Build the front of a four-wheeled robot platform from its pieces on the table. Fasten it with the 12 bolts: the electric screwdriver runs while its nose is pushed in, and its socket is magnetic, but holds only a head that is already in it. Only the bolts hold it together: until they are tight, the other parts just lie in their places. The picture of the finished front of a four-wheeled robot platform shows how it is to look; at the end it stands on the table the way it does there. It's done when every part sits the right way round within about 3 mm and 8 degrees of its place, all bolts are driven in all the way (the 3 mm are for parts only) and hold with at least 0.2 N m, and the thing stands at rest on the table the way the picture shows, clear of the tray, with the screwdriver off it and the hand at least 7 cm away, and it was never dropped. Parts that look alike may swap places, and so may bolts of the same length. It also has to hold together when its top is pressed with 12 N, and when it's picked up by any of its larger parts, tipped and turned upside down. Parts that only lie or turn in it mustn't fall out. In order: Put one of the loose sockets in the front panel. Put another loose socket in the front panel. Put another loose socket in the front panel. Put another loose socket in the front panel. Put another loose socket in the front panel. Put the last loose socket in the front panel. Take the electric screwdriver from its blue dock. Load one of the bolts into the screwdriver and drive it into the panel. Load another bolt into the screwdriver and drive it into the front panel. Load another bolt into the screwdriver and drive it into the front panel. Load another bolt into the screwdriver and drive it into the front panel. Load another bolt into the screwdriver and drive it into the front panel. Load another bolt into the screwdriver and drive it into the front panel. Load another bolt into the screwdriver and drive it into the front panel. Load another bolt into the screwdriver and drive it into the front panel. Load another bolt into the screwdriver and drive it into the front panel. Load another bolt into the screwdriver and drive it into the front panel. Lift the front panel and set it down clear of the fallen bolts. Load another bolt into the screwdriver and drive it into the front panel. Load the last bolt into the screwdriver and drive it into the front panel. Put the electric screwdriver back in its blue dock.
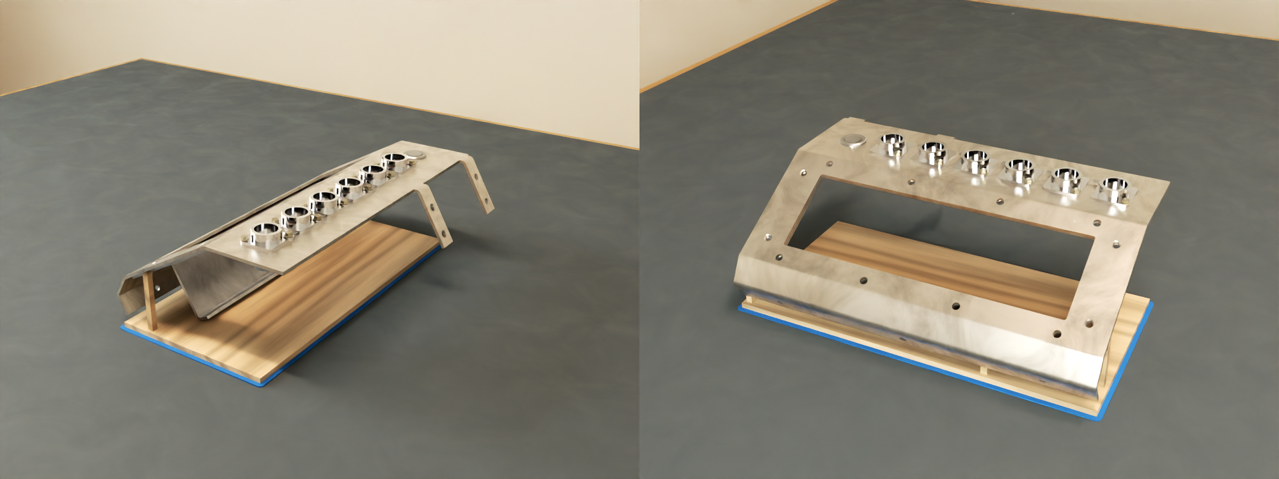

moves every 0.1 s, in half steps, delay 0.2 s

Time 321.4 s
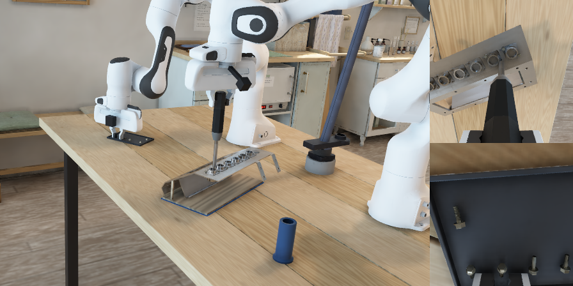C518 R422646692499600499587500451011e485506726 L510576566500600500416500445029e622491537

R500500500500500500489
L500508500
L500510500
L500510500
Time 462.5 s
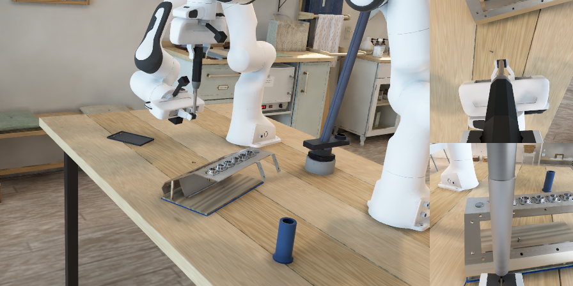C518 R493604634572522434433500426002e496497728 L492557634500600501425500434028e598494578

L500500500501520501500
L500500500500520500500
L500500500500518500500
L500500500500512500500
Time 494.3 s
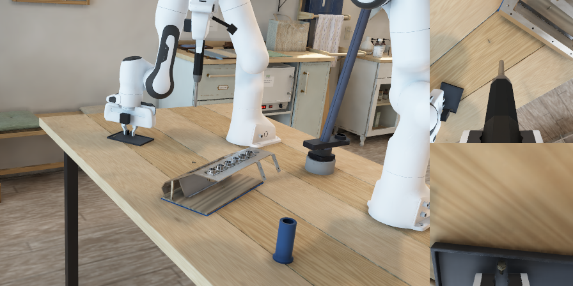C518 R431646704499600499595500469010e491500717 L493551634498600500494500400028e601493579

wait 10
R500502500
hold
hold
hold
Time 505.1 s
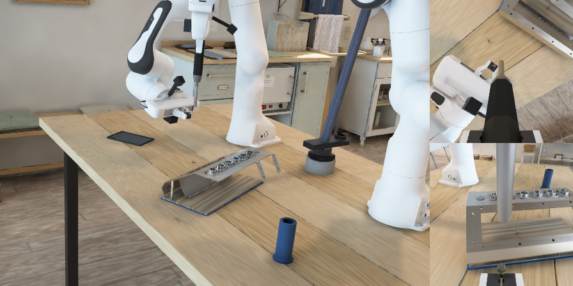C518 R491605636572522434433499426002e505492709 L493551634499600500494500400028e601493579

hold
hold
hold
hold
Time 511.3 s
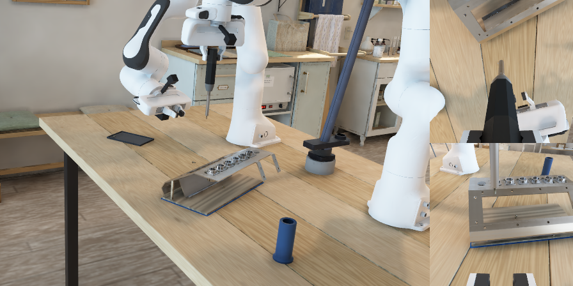C518 R477608648569536437434496425018e505491713 L507557625499600501413499451028e619485576

R416538567529494546500 L580516443
R415538569529492546500 L578516442
R415536569529490546500 L578516442
R417536570530490544500e493502507 L574518446
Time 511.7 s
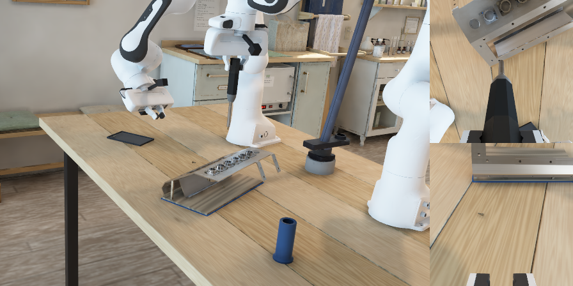C518 R462615661557563448438491422018e506491714 L522561614499600501413499451028e635483578

R418538568530490544500 L565526453
R418538568530490544500 L548530468
R415538569531490543500 L523528483
R412534572533490541500 L507520495
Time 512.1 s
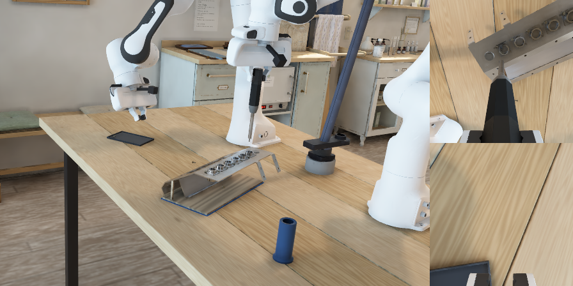C518 R442623677534589469449490415018e503492715 L539567602499600501413499451028e655484579

R414534570533488541500
R425538558528490537500
R452552537519494526500
R475556518511496515500
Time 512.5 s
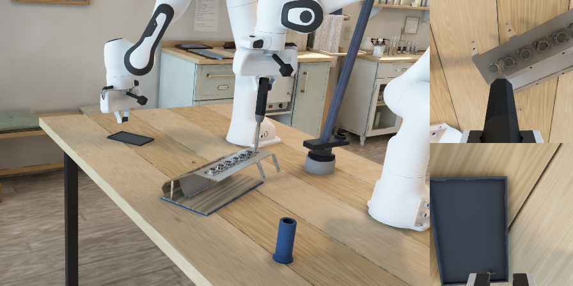C518 R425629691512599490456496410018e498495714 L541571601499600501413500451028e654484579

R492548506
R499532501503500503500
R500516500
hold
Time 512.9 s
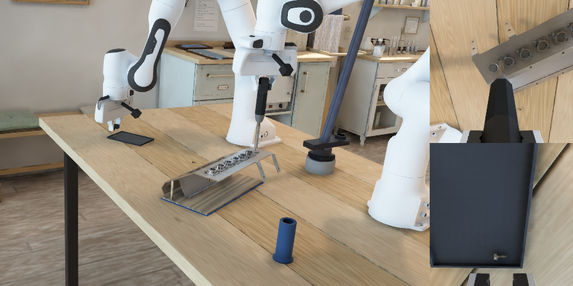C518 R418640696500600499460499409018e490501712 L541570601499600501413500451028e654484579

R500500500
hold
hold
hold
hold
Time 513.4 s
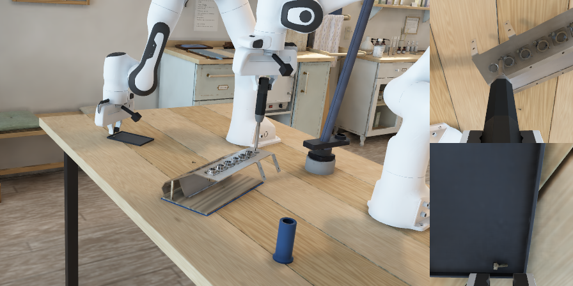C518 R418642696500600500459500409018e489502711 L541570601499600501413500451028e654484579

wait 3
L500500500
R500504500500496500500 L500504500
R500508500499492501500 L499508499
R500510503499490501500 L499510499
R500508503500492500500 L501510499
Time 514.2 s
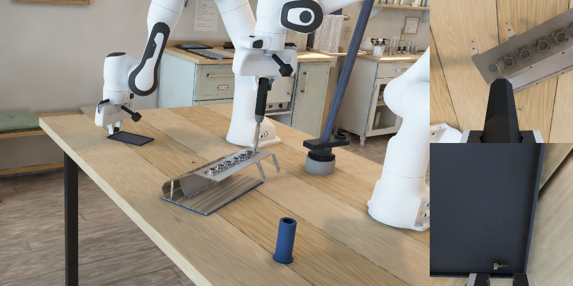C518 R418642696499600500461500408018e488503711 L541571601499600501413500451028e654484579

hold
R500502500500498500500
hold
hold
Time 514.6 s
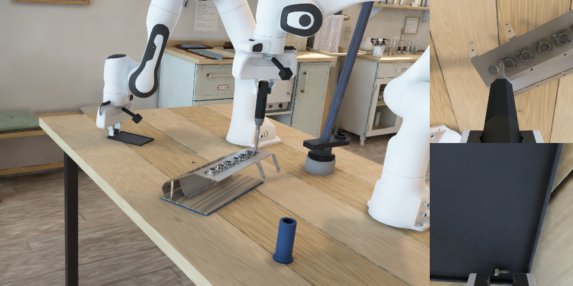C518 R418644697499600500465499406018e488503712 L541573601499600501413500451028e653484579

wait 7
L500500500
L499500501
R500502500 L499502501
R500504500 L500504500
L501504499
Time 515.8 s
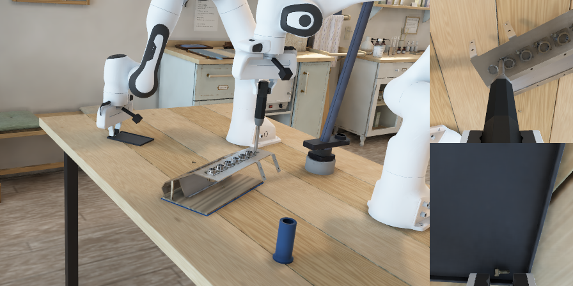C518 R418644697499600499466499406018e488503712 L541573601499600501413500451028e653484579

R500502500 L501504499
R500502500
hold
R500502500
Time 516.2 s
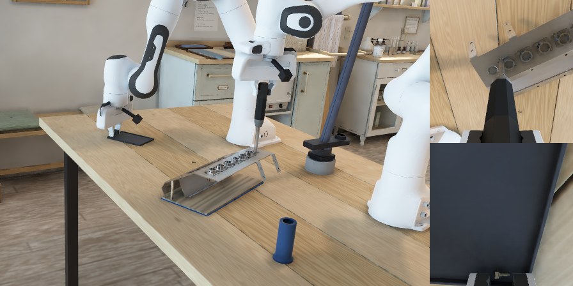C518 R418645697499600499466499406018e487504712 L541574601499600501413500451028e653483579

hold
hold
hold
hold
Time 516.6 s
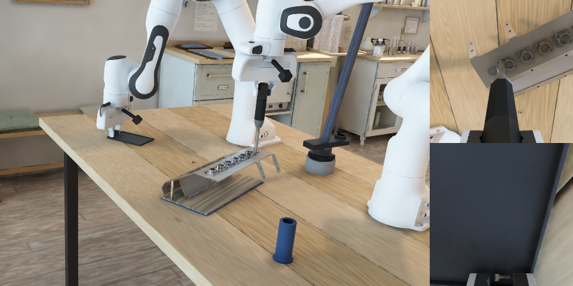C518 R418645697499600499466499406018e487504712 L541574601499600501413500451028e653483579

hold
L499500501
hold
R499502499 L499502501
L500502500
hold
R500500500501500499500
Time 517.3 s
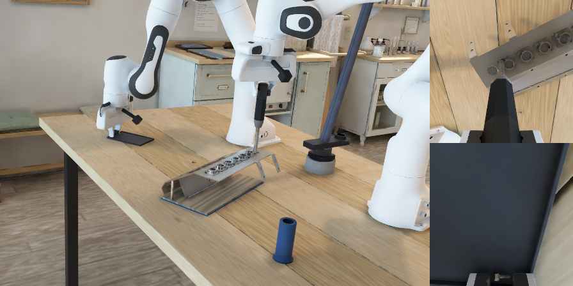C518 R418645697499600499466499406018e487504712 L541575601499600501413500451028e652483579

hold
R499502499 L500504500
hold
hold
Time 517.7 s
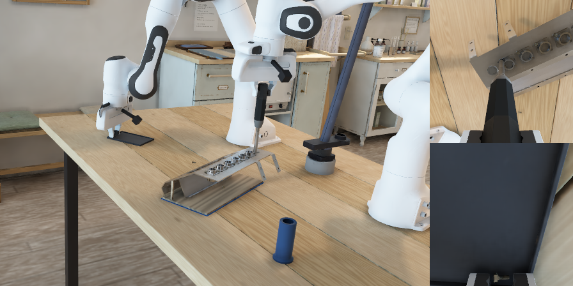C518 R418645697500600500466500406018e486504711 L541575601499600501413500451028e652483579

R500502500
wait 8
L501506501
L503510500
L503512500
hold
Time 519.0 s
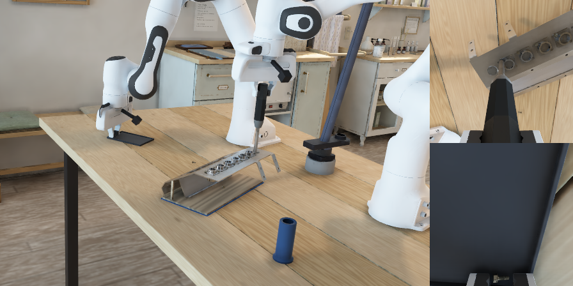C518 R418645697500600500466500406018e486505711 L541575601499600501413500451028e652483579

hold
L500508500
hold
hold
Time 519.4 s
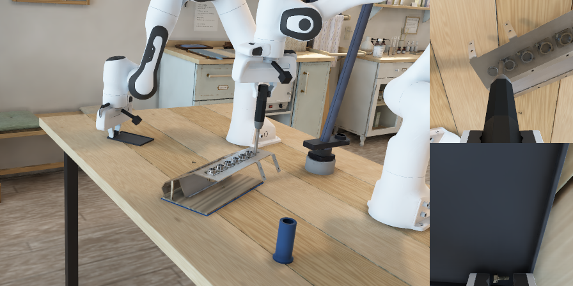C518 R418645697500600500466500406018e486505711 L541576601499600501413499451028e652483579

hold
L500510500
L500512500
R500504500
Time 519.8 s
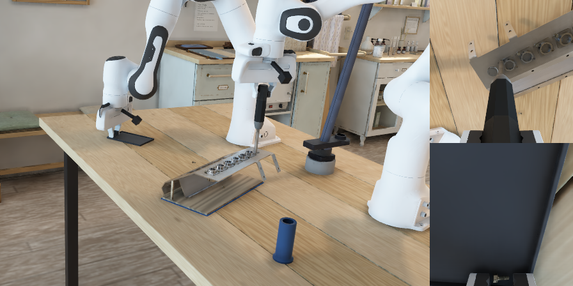C518 R418645697500600500466500406018e486505711 L541576601499600501413500451028e652483579

L501512499
hold
L501514499
hold
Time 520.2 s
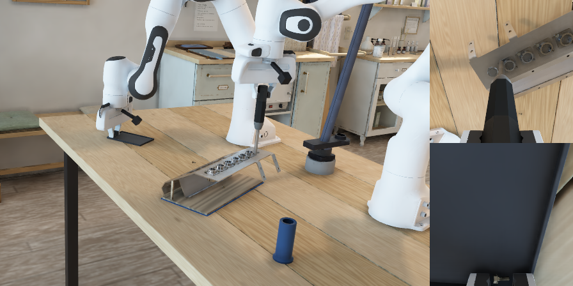C518 R418646697500600500466500406018e486505711 L541576601499600501413500451028e652483579

hold
R500500500500500500497
hold
L501514501
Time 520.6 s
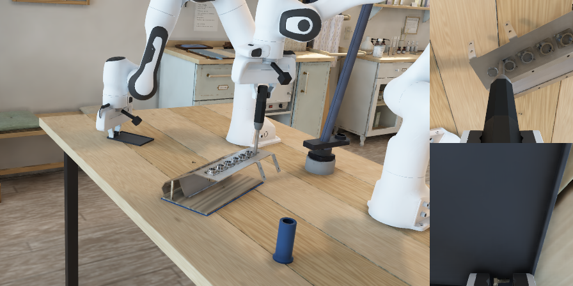C518 R418646697500600500466500406018e486505711 L541576601499600501413500451028e651483579

R500500500500500500497
hold
R500500500500500500497
L501514499
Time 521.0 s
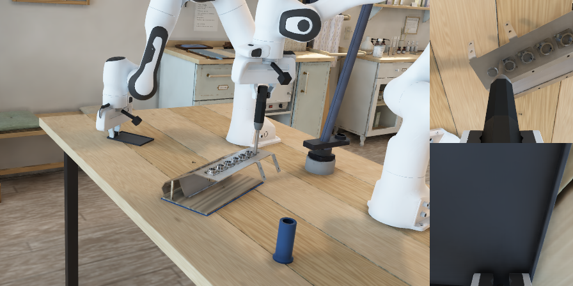C518 R418646697500600500466500406012e486505711 L541577601499600500413500451028e651483579

R500500500500500500497
hold
hold
hold
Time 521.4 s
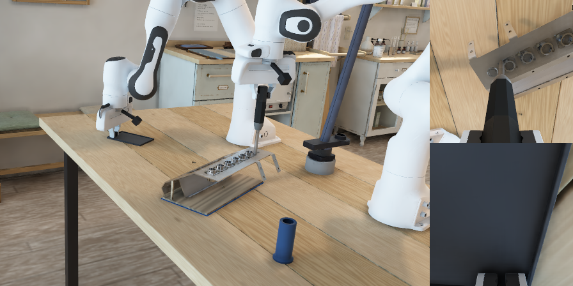C518 R418646697500600500466500406006e486505711 L541577601499600501413500451028e651483579

hold
R500500500500500500507 L503514500
hold
hold
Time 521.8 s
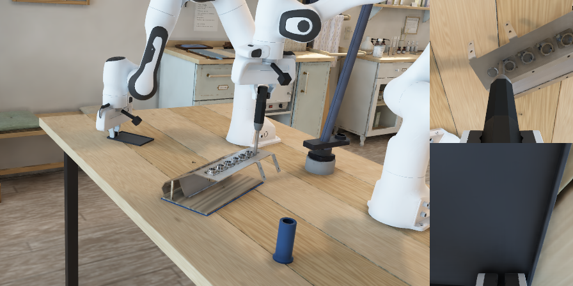C518 R418646697500600500466500406006e486505711 L541577601499600501413500451028e651483579

L501514499
hold
hold
hold
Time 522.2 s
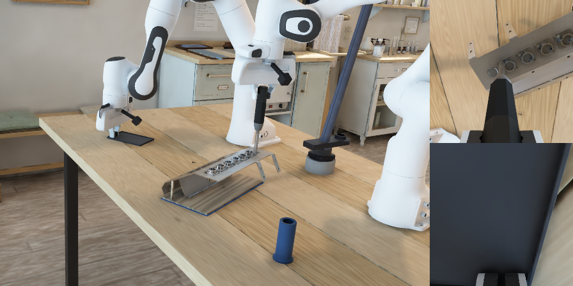C518 R418646697500600500466500406006e486505711 L541577601499600501413500451028e651483579

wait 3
R500502500500500500515
R500502500500500500512
R500500500
hold
hold
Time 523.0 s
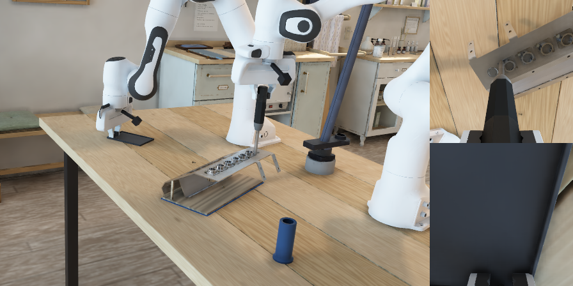C518 R418646697500600500466500406021e486505711 L541577601499600501413500451028e651483579

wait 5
R500494500
R500484500
R504470501500490500500
R513460504500470500500
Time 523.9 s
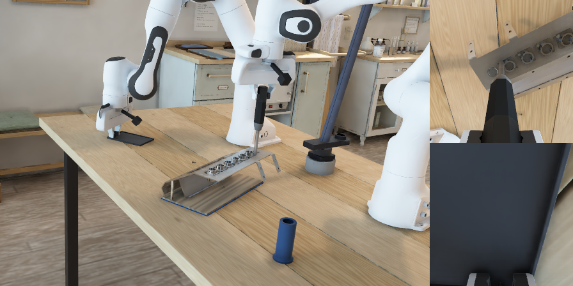C518 R418646697500600500466500406018e486505711 L541577601499600501413500451028e651483579

R523454508500446500500
R532454510499428499500
R536454508499418499497
R536454508500416500500
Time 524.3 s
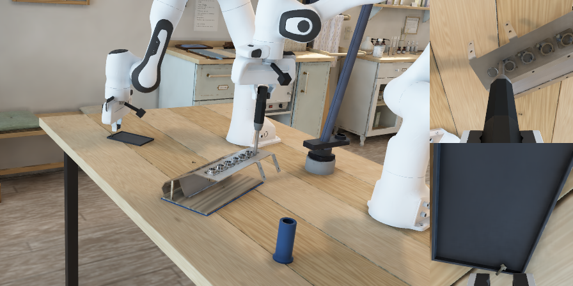C518 R421638698499600500487500401018e492499714 L541577601499600501413500451028e651483579

R536454508500418500497
R534454510501418499500
R534456510501420499500
R534458507499426499500
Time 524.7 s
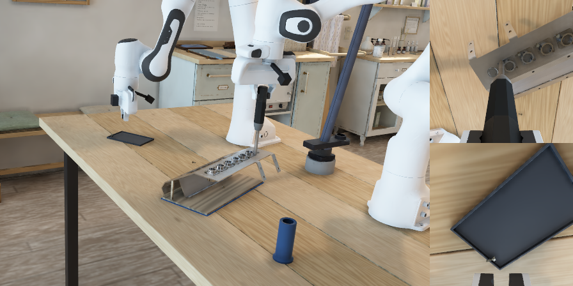C518 R428628699499600500547500412012e503492718 L541577601499600501413500451028e651483579

R528468504499442499500
R517480502501462499500
R509490502501480499503
R503496500500492500500
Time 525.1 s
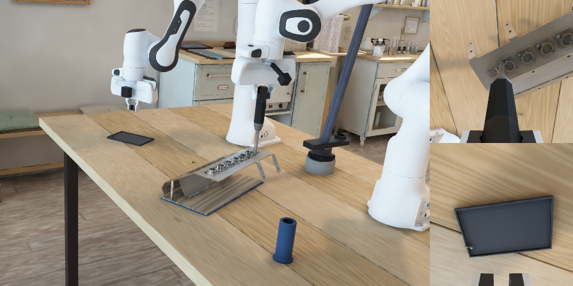C518 R436619701499600499588500452012e517486717 L541577601499600501413500451028e651483579

R500498500500498500500
R500500500500500500497
hold
hold
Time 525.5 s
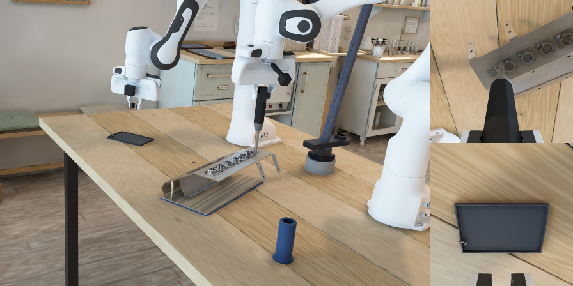C518 R436618701499600500590500457015e518486717 L541577601499600501413500451028e651483579

hold
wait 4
R500502500500500500503
hold
R500500500
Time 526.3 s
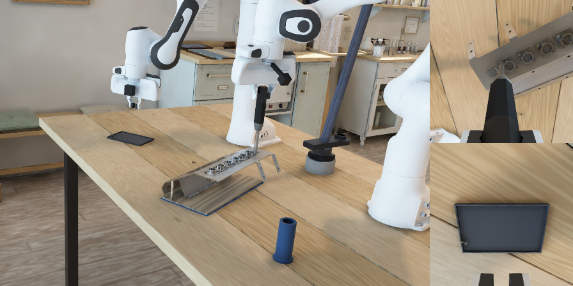C518 R436618701499600500590501457012e518486717 L541577601499600501413500451028e651483579

R500498500500500500497
hold
hold
hold
